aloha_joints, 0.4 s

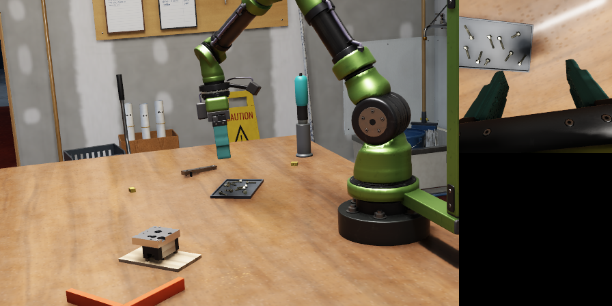R joints 46 27 -15 98 -13 73 -72, 224 -346 113, -5 9 -99, 20 98 8, 78. Camera 561 1185 455, -22 -95 -22, -97 24 -7
[0.804, 0.469, -0.254, 1.711, -0.225, 1.274, -1.262, 0.83]

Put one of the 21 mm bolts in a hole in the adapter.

[0.926, 0.515, -0.268, 1.689, -0.233, 1.172, -1.450, 0.83]
